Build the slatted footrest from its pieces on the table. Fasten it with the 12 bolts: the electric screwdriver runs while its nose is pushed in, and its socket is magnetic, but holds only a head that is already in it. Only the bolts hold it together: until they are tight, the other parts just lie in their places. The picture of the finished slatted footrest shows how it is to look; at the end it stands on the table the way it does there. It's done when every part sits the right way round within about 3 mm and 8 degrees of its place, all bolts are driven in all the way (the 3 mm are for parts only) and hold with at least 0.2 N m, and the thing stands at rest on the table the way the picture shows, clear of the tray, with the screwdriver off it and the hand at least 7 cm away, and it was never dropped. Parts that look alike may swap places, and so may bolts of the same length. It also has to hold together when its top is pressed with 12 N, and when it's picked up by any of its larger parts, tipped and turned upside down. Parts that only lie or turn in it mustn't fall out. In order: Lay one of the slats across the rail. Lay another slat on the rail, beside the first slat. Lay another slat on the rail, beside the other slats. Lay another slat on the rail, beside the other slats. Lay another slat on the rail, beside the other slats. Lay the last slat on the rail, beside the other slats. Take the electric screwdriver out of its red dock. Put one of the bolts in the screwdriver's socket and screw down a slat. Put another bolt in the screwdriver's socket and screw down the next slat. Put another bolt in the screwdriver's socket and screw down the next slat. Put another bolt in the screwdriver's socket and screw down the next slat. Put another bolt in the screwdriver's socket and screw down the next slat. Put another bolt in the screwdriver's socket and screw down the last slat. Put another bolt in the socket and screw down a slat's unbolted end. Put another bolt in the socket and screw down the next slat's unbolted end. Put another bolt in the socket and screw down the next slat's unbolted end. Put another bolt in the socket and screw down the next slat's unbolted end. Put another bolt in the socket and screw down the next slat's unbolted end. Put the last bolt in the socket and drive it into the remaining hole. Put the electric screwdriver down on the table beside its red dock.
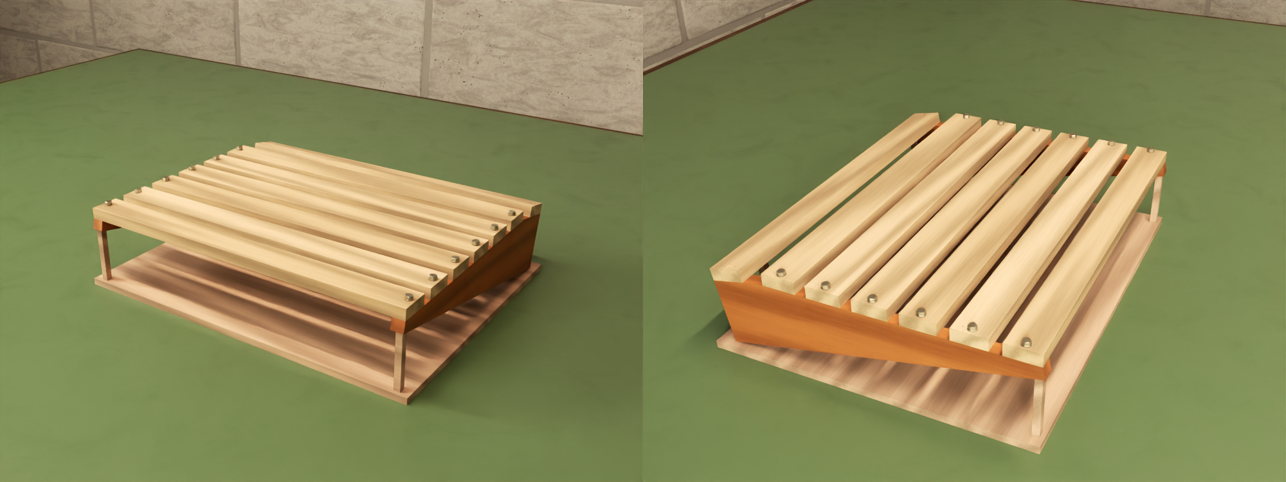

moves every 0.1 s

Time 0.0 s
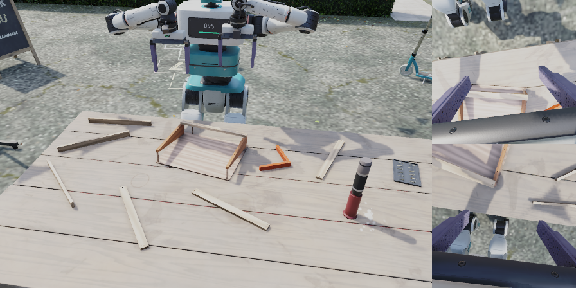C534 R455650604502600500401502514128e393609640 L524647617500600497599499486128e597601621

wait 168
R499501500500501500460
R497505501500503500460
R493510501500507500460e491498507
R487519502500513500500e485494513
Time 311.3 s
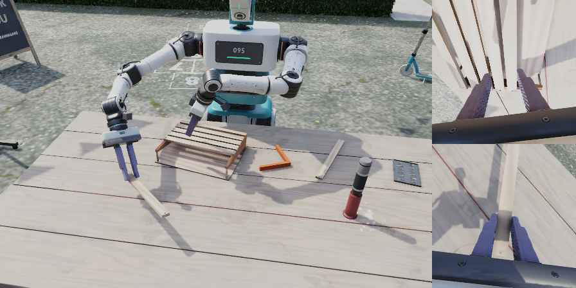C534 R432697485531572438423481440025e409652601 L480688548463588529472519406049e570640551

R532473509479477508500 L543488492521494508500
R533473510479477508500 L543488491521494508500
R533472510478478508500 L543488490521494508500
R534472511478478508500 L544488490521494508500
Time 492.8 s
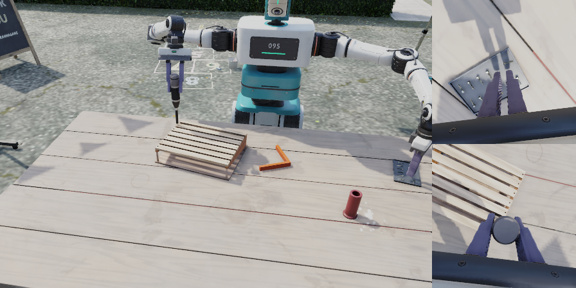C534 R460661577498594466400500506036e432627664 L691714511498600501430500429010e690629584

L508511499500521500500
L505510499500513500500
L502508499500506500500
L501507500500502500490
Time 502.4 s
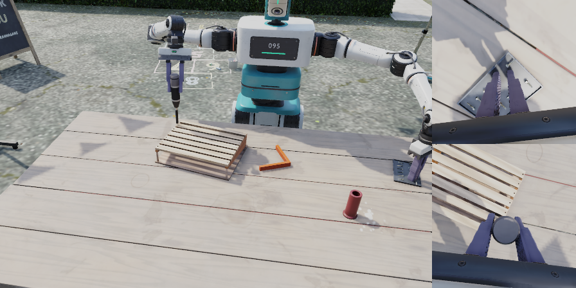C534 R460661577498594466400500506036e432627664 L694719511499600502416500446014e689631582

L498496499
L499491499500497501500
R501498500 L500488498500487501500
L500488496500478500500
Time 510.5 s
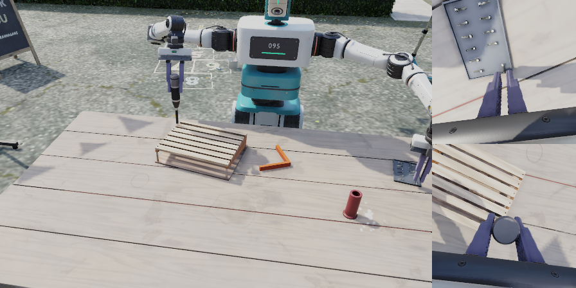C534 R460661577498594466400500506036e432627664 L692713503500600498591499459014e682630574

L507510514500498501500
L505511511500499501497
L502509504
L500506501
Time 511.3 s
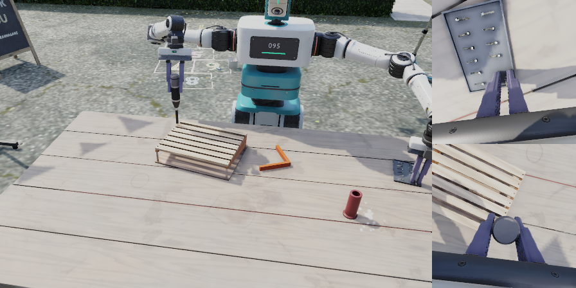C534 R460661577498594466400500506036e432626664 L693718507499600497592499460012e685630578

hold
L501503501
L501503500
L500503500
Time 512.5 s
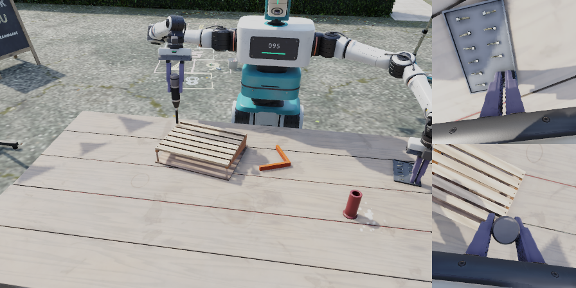C534 R460661577498594466400500506036e432627664 L693719508500600497592499460006e686631578

L505500512500500500515
L503500507500500500505
hold
L500500500
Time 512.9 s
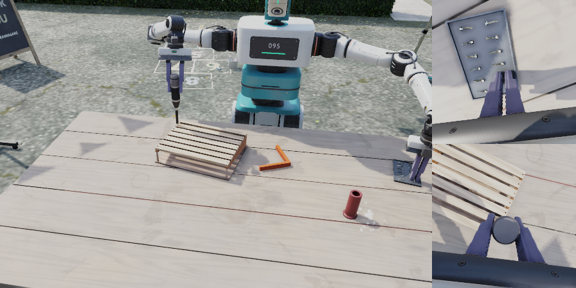C534 R460661577498594466400500506036e432627664 L694719511500600498592499460006e688630581

hold
hold
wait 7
L500498500
L500494500
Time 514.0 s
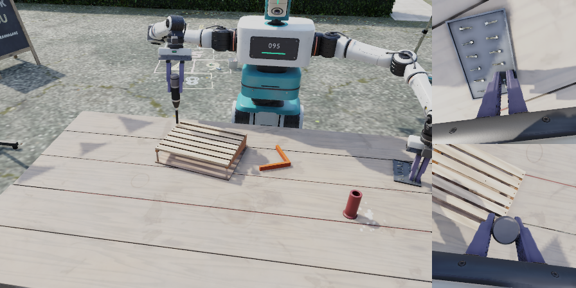C534 R460661577498594466400500506036e432627664 L694719511500600498592499460011e688630581

L499489497500500500503
L496486490
L494486486
L494490488
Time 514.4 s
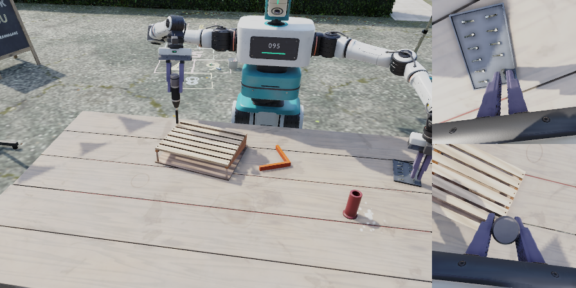C534 R460661577498594466400500506036e432627664 L692714507500600498592499460011e686629579

L496495492500499500503
L498498496500500500496
hold
hold
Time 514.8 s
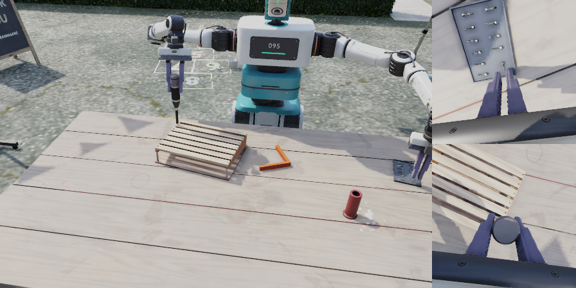C534 R460661577498594466400500506036e432627664 L691712505500600498592499460010e684629577

hold
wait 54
L501503501500498500500
L501507501500495500500
L502510502500493500500
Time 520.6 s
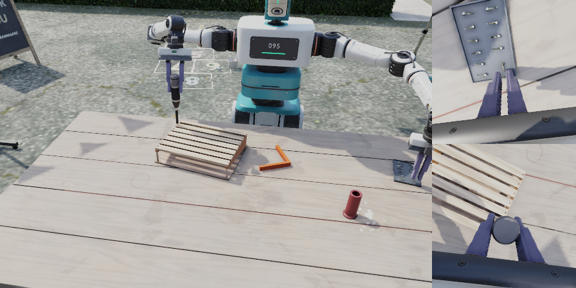C534 R460661577498594466400500506036e432627664 L691714505500600498593499463010e684629577

L502512503500493500500
L502512503499495500500
L501509501e500500500
Re500500500 L501507501500499500500
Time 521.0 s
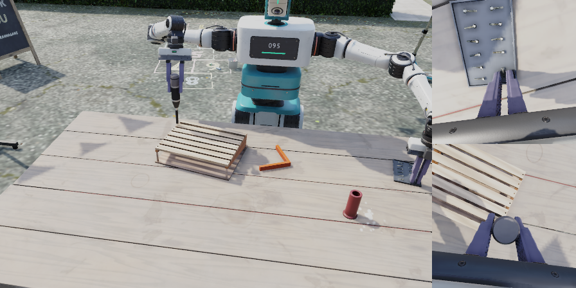C534 R460661577498594466400500506036e432626664 L692718506500600497595499470010e685630577

L500506500e498501497
hold
hold
hold
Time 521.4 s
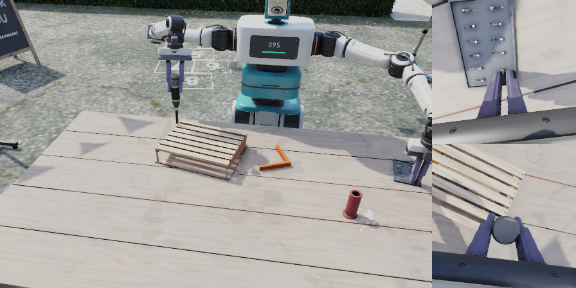C534 R460661577498594466400500506036e432626664 L692719506500600497596499471010e684630577

L500503500500500500490
hold
hold
hold
hold
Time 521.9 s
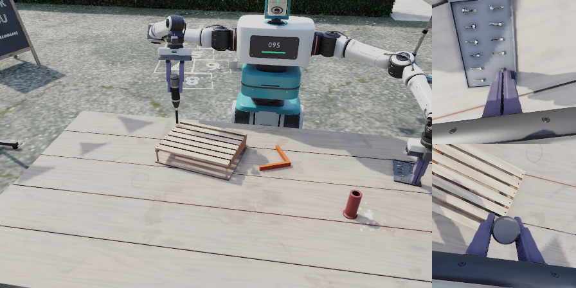C534 R460661577498594466400500506036e432626664 L692719506500600497596499471002e684630577

hold
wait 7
L500501499
L500496499
L499487500500501500500
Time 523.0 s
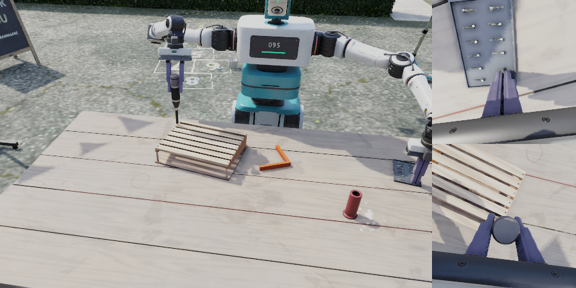C534 R460661577498594466400500506036e432626664 L692719506500600497596499471002e684630577

L496474502499504501500
L491470503499510503500
L483480505498519505500
L477491506497527506500
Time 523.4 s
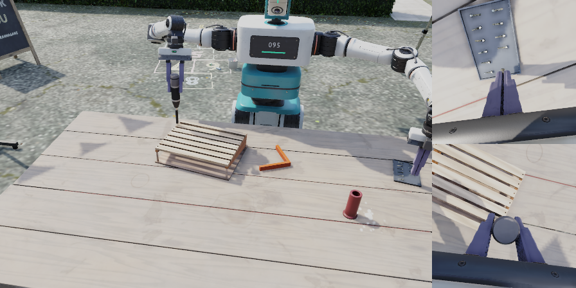C534 R460661577498594466400500506036e432626664 L688709507496600495590502456002e688626581

L473496506497531507500
L472498507497531507500
L472500508497531507500
L472499507496531508500
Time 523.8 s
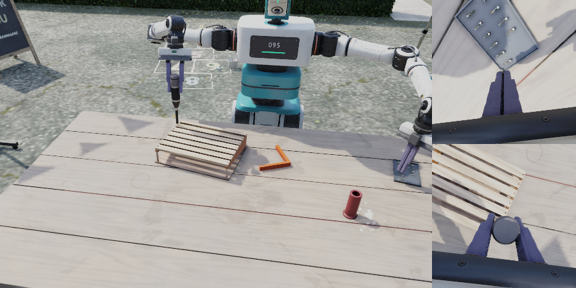C534 R460661577498594466400500506036e432626664 L676708510484599495560506420002e691627585

L472498508495530508500
L472498508494530508500
L471499508494530508500
L469499508493530508500
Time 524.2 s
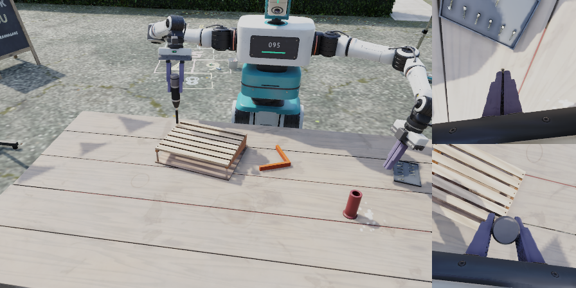C534 R460661577498594466400500506036e432626664 L664707513470596498517503402002e692628586

L469498508492530509500
L469497509491530509500e501500501
L469498509490529510500
L468497509490528510500
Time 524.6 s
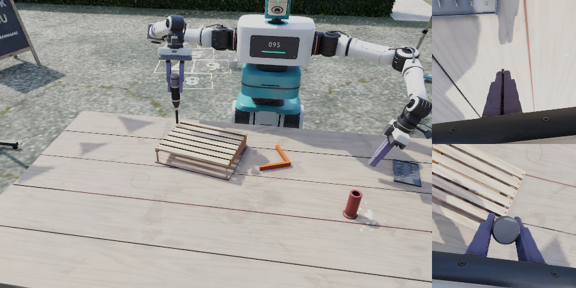C534 R460661577498594466400500506036e432626664 L652706516460591501478491403002e692629587

L468498510489528511500
L467497510488528511500
L468497510487527511500
L468497510486526511500
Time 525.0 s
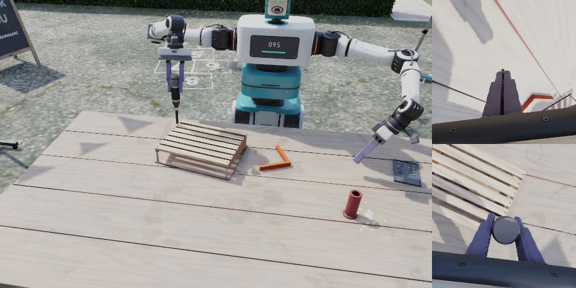C534 R460661577498594466400500506036e432626664 L636705520446584506440466427002e692631587

L468497509485525512500
L468497510484525513500
L467497510483525513500
L466497510483524513500
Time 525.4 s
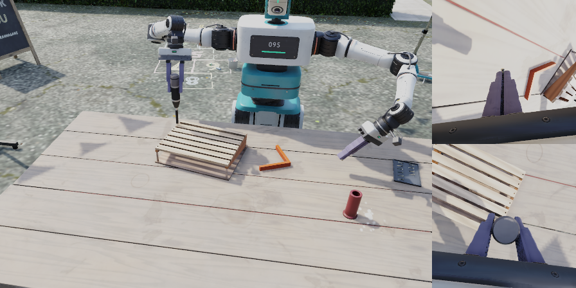C534 R460661577498594466400500506036e432626664 L624704524435576509428444459002e692634587

L466497509482522513500
L466497509481521514500
L466497510480521514500e496508496
L465497511479520514500
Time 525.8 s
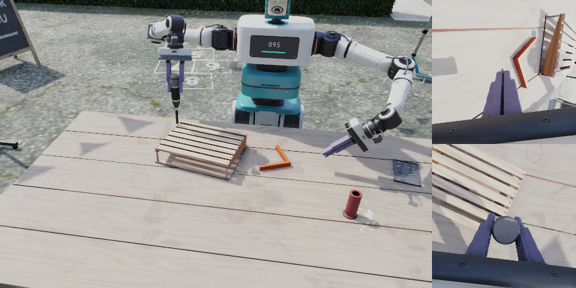C534 R460661577498594466400500506036e432626664 L607703528424564514437423507002e690638585

L466496510478519514500
L466496510478517515500
L465496510477516515500
L466496510476515515500
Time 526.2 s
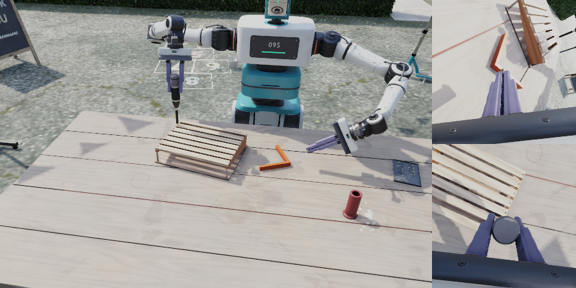C534 R460661577498594466400500506036e432626664 L593701532417553516458420543002e688644584

L465495511475513515500
L465495511474511516500
L465495510473510515500
L465496509473510515500
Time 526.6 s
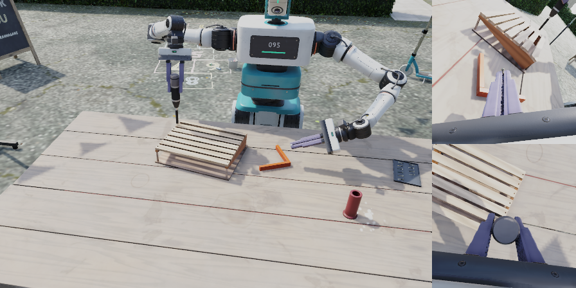C534 R460661577498594466400500506036e432626664 L578699536409539515486438577002e684653584

L464496508473509515500e485524497
L465496509474508515500
L466496510474507515500
L469496509476506514500
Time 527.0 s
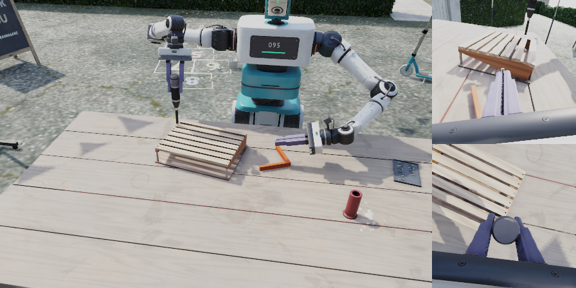C534 R460661577498594466400500506036e432626664 L560697541404522515510478597002e677664583

L477496507482504511500
L486498505488502507500
hold
hold
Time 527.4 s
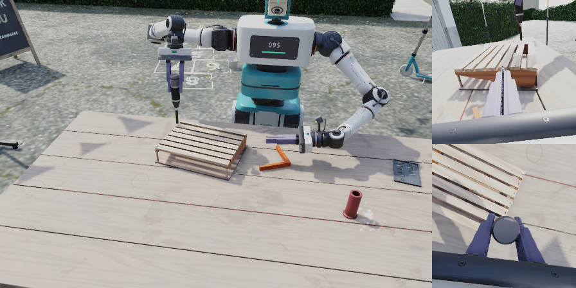C534 R460661577498594466400500506036e432626664 L553696543402514515515498599002e672671584

hold
hold
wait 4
R500497500
R500492500
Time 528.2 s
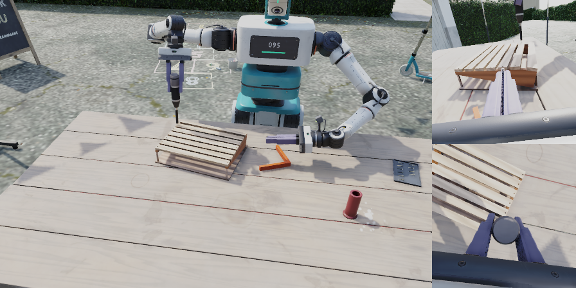C534 R460660577498594466400500506036e432626664 L553696543402514515515498599002e672671584

R503485499
R512476496500499500500
R521470492
R529466488500498500500
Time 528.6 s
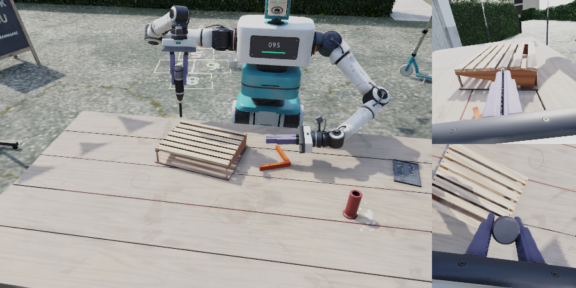C534 R465652575498594466400500505036e431624655 L553696543402514515515498599002e672671584

R534464485
R536464485499498500500
R537465485499497500500
R539468485e514472456
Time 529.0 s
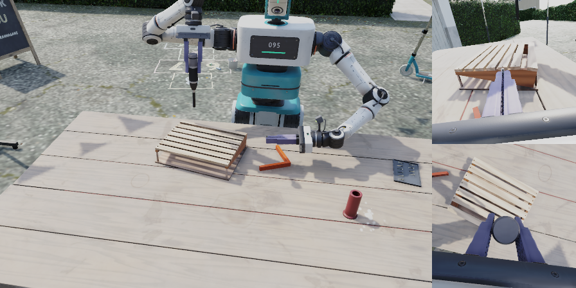C534 R483635568500594466400500501036e433616632 L553696543402514515515498599002e672671584

R542471484500498499500e517465464
R543474483499497499500e520461472 L500499500
R544478482499497500500e522461476 L500499500499500500500
R545485481499497500500
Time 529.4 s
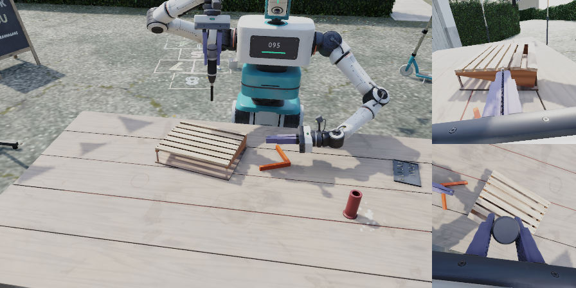C534 R502625561501594466400500498036e442599618 L553696543402514515515499599002e672671584

R547491480499497499500
R548499480499497499500e528483470
R548506481499497499500
R547512482499497499500
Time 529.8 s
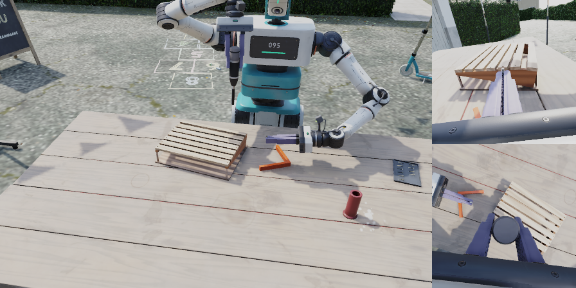C534 R523626553503594466400501494036e454591604 L553696543402514515515499599002e672671584

R545518482500497499500
R542524482500497499500e527499475
R540528483
R539529484499498499500
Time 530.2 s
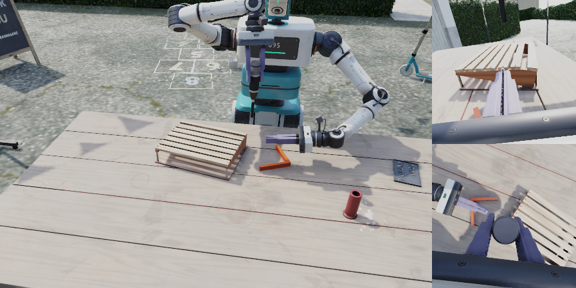C534 R539635546504594466400501491036e467591593 L553696543402514515515499599002e672671584

R537529485499497499500
R532528487
R524525491500498500500
R513519496
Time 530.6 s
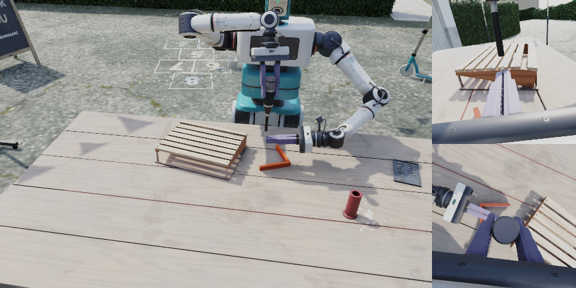C534 R553647541505594466401501488036e478595584 L553696543402514515515499599002e672671584

R504512499
R500505500
R499501500
hold
hold
